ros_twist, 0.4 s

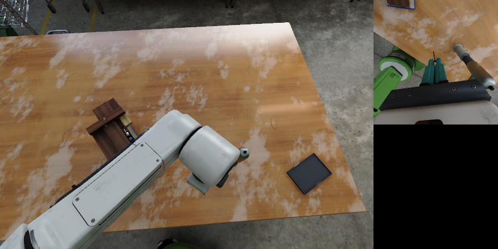R 558 182 202, -1 -7 -100, 97 -25 0, 6. Base. Head 20 68. Camera 496 215 703, 35 13 -93, 34 -94 0

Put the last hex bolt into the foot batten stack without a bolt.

twist: {linear: {x: -0.029, y: 0.066, z: -0.007}, angular: {x: -0.38, y: 0.06, z: 0.43}}
gripper: {position: 0.000}
cmd_vel: {linear: {x: 0.000, y: 0.000}, angular: {z: 0.000}}
head: {pan: 0.00, tilt: 0.00}
